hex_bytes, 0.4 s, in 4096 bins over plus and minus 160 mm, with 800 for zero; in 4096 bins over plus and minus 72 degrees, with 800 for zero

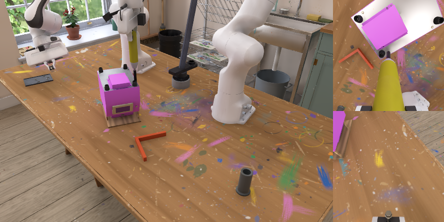R -568 581 1309, 36 71 -61, -93 20 -32, 2. L -130 346 1078, 1 100 0, 22 0 98, 34. Camera 735, 0 54 84, 100 0 0

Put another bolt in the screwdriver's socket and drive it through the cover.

BFE6389E58689EF713EF9805800815800800800FFF
